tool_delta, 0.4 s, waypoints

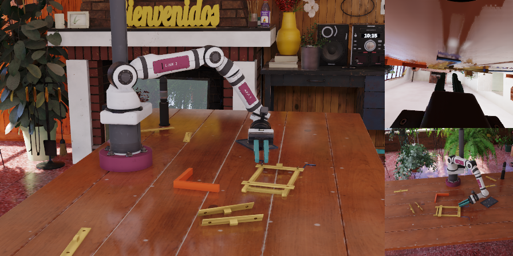R 209 480 1623, -9 35 -93, 100 2 -9, 16. Camera 514, 0 23 97, 100 1 0

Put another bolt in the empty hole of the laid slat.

R490500501495532494504
